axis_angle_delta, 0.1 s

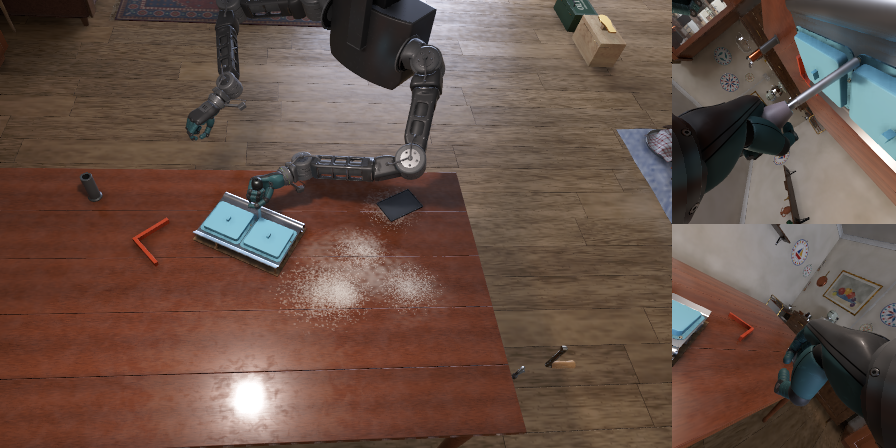R 620 -261 150, 42 0 -91, 91 0 42, 3, tips 17 34 106, 18 60 108, 6 43 74, -10 40 66. L 699 108 172, 90 43 -6, -43 90 5, 0, tips 36 -63 103, 19 -35 71, 6 -34 70, -9 -31 65. Base. Camera 1318 882 1419, -49 -35 -80, -66 74 8

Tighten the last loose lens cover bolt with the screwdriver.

right position: 0.0 0.0 0.0; gripper: 0.2; thumb: 0.0 0.1 0.0; index: 0.0 -0.1 0.0; middle: 0.0 0.0 0.0; ring: 0.0 0.0 0.0
left position: -0.1 0.1 -0.4; rotation: 0.92 0.18 0.35 0.2; thumb: -0.2 -0.2 -0.1; index: 0.1 -0.9 -1.5; middle: -0.1 -1.1 -1.0; ring: 0.0 -1.0 -1.2
base: 0.0 0.0 0.0
